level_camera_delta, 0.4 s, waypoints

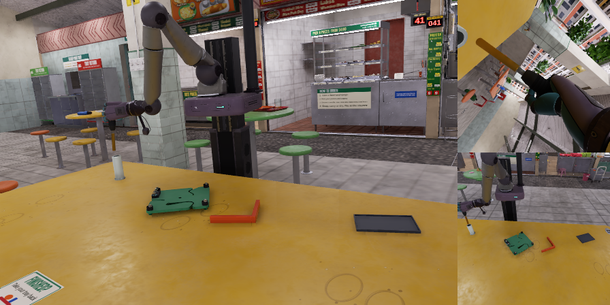R -544 142 1555, -65 6 76, -76 2 -65, 0, tips 35 64 103, 20 38 67, 6 37 67, -9 34 62, -22 33 58. Base. Camera 421, -2 22 98, 100 8 0

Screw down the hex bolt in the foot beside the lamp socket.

R577529365501443498500t499501499i501508491m500506493r499510493l501507492 B500500500
